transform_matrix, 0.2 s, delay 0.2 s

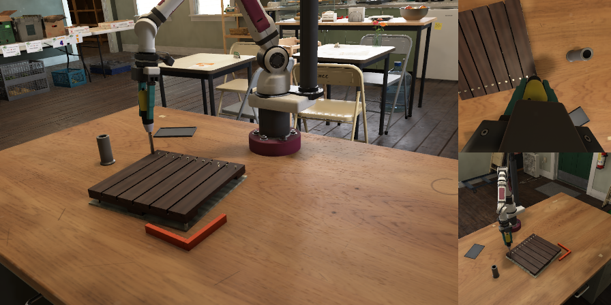R 321 -236 173, 17 -3 -99, -17 -99 0, 33. Camera 1049 673 506, -71 -59 -38, -62 78 -7
matrix: 0.971 -0.172 0.168 0.321 -0.169 -0.985 -0.033 -0.236 0.171 0.004 -0.985 0.173; gripper: 0.033

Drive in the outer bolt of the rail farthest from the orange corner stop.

matrix: 0.970 -0.171 0.173 0.322 -0.169 -0.985 -0.027 -0.235 0.176 -0.003 -0.984 0.169; gripper: 0.000
